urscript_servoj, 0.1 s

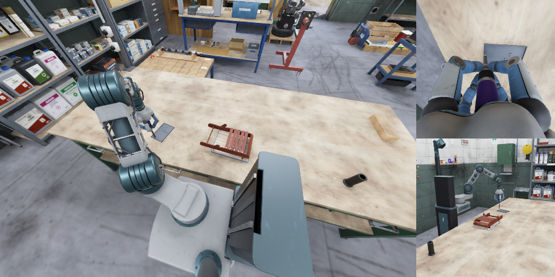R joints 11 44 26 104 0 49 89, 451 -356 123, 1 -2 -100, -81 -59 1, 20, tips 0 -20 155, 20 0 156, 0 19 155, -20 0 154. Torso joints 571. Base. Head -75 54. Camera -41 92 774, 15 -57 -81, -97 -26 0
servoj([0.1891, 0.7664, 0.4597, 1.8112, 0.0074, 0.8470, 1.5474])
rq_move(223)
set_thumb([0.000, -0.020, 0.155])
set_index([0.020, 0.000, 0.156])
set_middle([0.000, 0.019, 0.155])
set_ring([-0.020, 0.000, 0.154])
set_torso([0.571])
set_base([0.000, 0.000, 0.0000])
set_head([-1.3097, 0.9417])

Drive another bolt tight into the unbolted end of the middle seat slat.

servoj([0.1862, 0.7606, 0.4639, 1.8016, 0.0076, 0.8516, 1.5557])
rq_move(247)
set_thumb([0.000, 0.006, 0.139])
set_index([-0.018, -0.011, 0.127])
set_middle([0.000, -0.009, 0.136])
set_ring([0.016, -0.010, 0.128])
